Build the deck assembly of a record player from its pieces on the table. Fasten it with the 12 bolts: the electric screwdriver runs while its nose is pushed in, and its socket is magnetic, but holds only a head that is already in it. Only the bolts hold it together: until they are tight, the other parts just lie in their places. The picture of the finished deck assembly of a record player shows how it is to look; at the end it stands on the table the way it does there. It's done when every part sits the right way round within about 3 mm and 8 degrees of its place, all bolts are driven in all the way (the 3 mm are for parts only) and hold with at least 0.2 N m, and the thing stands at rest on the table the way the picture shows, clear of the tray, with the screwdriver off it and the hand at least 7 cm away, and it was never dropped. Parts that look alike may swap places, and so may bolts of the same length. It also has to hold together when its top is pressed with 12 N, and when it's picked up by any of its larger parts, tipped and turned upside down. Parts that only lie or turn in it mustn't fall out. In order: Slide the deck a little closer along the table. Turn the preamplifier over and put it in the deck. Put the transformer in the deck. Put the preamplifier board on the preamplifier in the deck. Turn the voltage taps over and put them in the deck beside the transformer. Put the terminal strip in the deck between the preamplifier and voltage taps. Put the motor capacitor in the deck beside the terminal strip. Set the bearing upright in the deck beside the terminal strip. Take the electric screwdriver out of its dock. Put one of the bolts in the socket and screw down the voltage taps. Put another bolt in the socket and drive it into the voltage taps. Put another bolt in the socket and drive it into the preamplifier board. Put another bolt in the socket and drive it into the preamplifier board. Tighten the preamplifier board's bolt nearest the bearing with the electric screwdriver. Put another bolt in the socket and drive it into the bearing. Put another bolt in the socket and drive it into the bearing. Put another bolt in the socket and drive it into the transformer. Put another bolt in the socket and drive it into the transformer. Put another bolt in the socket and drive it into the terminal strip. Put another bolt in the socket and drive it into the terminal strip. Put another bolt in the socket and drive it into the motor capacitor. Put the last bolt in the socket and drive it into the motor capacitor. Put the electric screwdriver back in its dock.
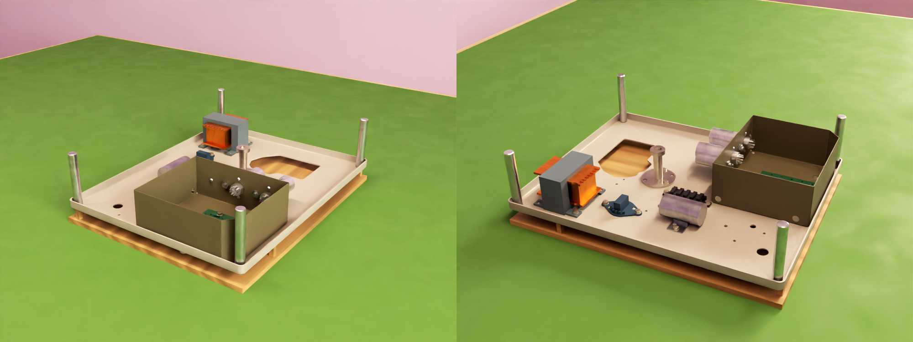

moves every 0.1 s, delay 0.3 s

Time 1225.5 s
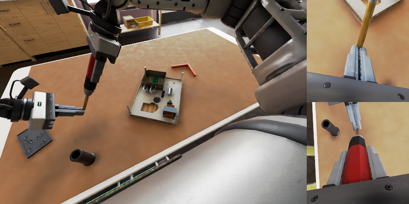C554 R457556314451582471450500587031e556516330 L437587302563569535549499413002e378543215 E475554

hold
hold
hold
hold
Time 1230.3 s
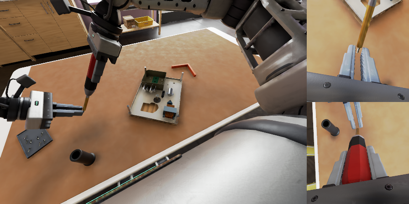C554 R459554316451583472450500587031e558514330 L433584300561570536552498415011e378541211 E475554

R535500540507500489500 L452523484481474510500
R536500541508500487500 L451525482481473510500
R536501541508500486500 L452525480481473510500
R535501542508500486500 L451523481481474510504
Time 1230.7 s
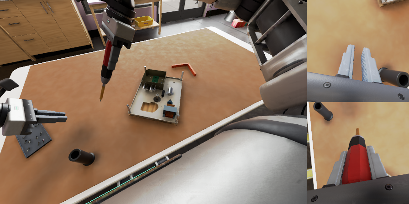C554 R473553331462590478450500587031e564512329 L414592294539585534579488439014e377537205 E475554

R535502541508500486500 L452522482481474510500
R535503541508500487500 L454523482481473510500
R535505541507500488500e500495499 L459524483483476509500
R534508540506500489500 L468526486487481507500
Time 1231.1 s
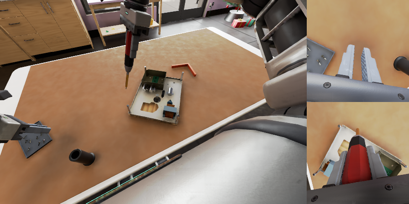C554 R488554348482598489450501587031e565509328 L393602286515597519597489478018e377536205 E475554

R529513534505500492500 L479527491491488505500
R522520523504500495500 L489524495495494503500
R514524513502500497500 L497517498498498502503
R507526505501500498500
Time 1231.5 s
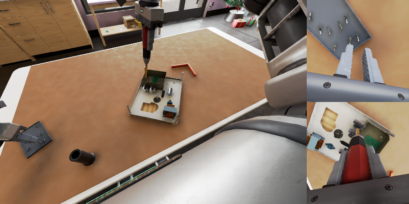C554 R501557363496600497450501587031e565509328 L380612281502600503600497506018e377539210 E475554

R503525502
R501523501
R500516501 L500500500500500500503
R500507500 L500500500500500500495
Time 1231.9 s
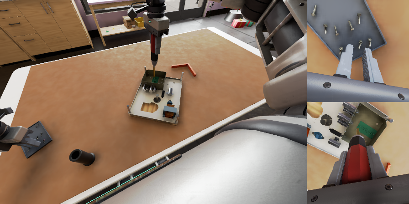C554 R506568368500600499450500587031e567514329 L379618280500600500600500509018e378541211 E475554

hold
hold
hold
hold
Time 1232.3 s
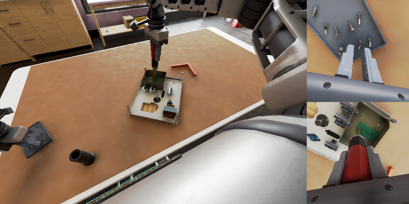C554 R507574368500600499450500587031e567516329 L379617280500600500600500509016e378541211 E475554

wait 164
L500500500500500500494
R499500500 L500502500500498500500
R498501500 L500506500500497500500
R498503501499500500500 L500509500500497500500
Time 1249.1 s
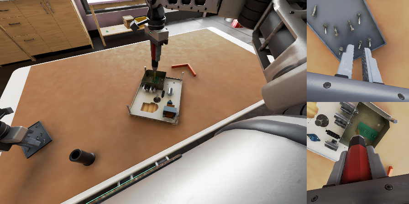C554 R507574368500600499450500587031e567516329 L379617280500600500600500509010e378541211 E475554

R499503501 L500508500500498500500
R499502501 L500506499
R499502500 L500505499
R500502499 L499504500
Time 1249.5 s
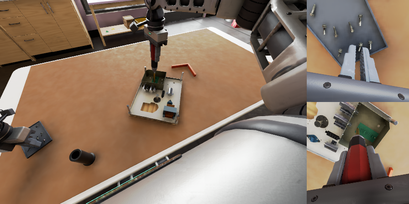C554 R506575368500600498450501587031e566516329 L379621280500600500599500513010e378542212 E475554

R500502499 L500502500501500500490
R500502500
R500503500 L499502500
R500504500
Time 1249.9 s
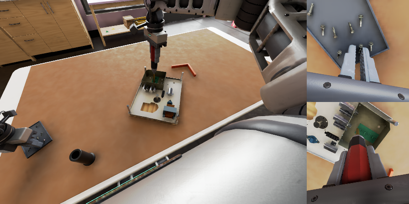C554 R506576368500600499450501587031e565517329 L378621280500600500599500513008e378542212 E475554

R500505500
hold
R500504500
hold
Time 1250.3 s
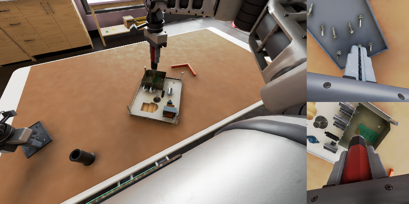C554 R506577369500600499450501587031e565517330 L379621280500600500599500513002e378542212 E475554

hold
hold
hold
hold
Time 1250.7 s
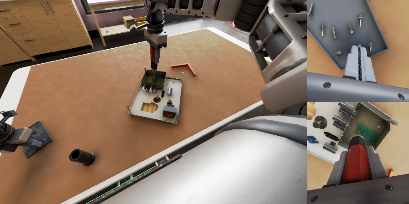C554 R506577369500600499450501587031e565517330 L379621280500600500599500513002e378542212 E475554

hold
hold
hold
hold
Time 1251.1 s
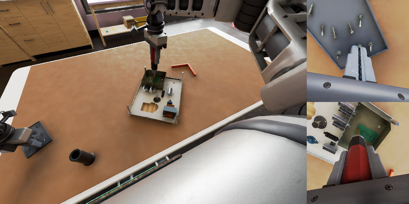C554 R506578368500600499450501587031e566518329 L379621280500600500599500513002e378542212 E475554

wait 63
L499501500
R500499500 L500497500500500500500
L501491501
L505485502502502499500
R500500500 L510483504504506498500
R500503500 L518484508507511496500
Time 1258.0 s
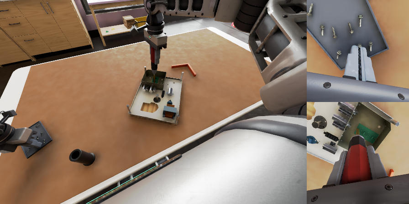C554 R506578368500600499450501587031e566518329 L379621280500600500599500513002e378542212 E475554

R500506500 L526486512511516494500
R500507500 L532486514513518493500
R500507500 L535484515514519493500
R500507500 L535483515514520493500
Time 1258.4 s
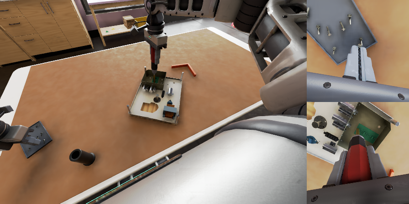C554 R506579369500600499450501587031e566518330 L386613283506599510600494498002e378540208 E475554

L534482515514520493500
L533482514514520493500
L533482513514520493500e499497499
R501506500e500499500 L534484512514520493500
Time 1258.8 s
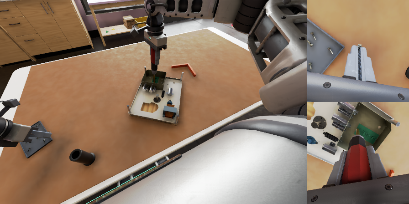C554 R506579369500600499450501587031e565518330 L399607289519595524595488471002e378539206 E475554

L534484513514520493500
R501507500 L534484514514520493500
L533485514514520493500
L532484513513519493500
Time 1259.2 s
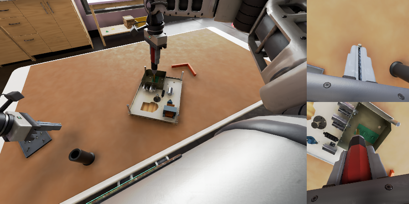C554 R506579369500600499450501587031e565517330 L413599294537586535581488442002e377538206 E475554

L530484512512518494500
L524487510510515495500
L517490508507510497500
R500507500 L509495504504505498500
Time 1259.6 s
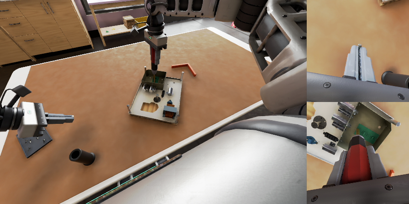C554 R506579369500600499450501587031e565517330 L429592300558573537557496418002e378541211 E475554

L504498502
hold
hold
hold
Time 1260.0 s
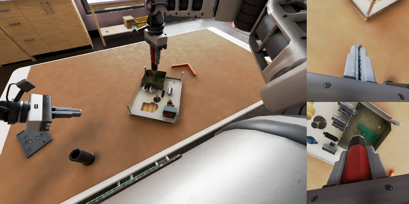C554 R506579369500600499450501587031e565517330 L434589302564568536549500413002e378543213 E475554

hold
R501507499
hold
hold
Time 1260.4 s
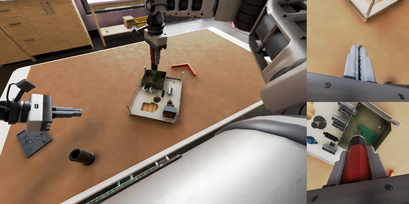C554 R506579369500600499450501587031e565517330 L434589302564568536549500413002e378543214 E475554

hold
R501504499
R501502500
R500502500
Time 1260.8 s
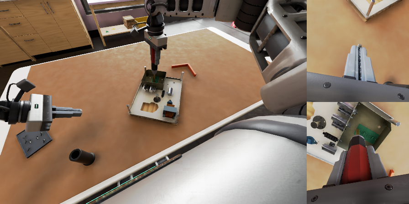C554 R506579369500600499450501587031e566517330 L434589302564568536549500413002e378543214 E475554

hold
hold
hold
hold
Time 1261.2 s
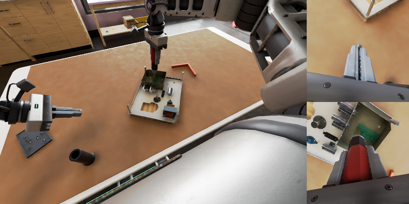C554 R506578369500600499450501587031e565517330 L434589302564568536549500413002e378543213 E475554

hold
hold
hold
hold
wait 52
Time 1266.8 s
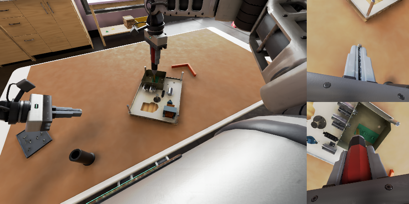C554 R506579369500600499450501587031e565517330 L434589302564568536549500413002e378543213 E475554

hold
hold
hold
hold
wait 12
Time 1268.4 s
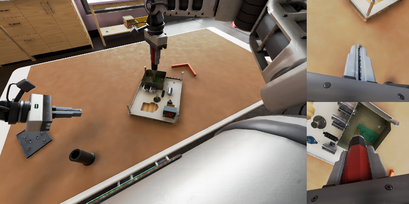C554 R506579369500600499450501587031e565517330 L434589302564568536549500413002e378543213 E475554

hold
hold
hold
hold
hold
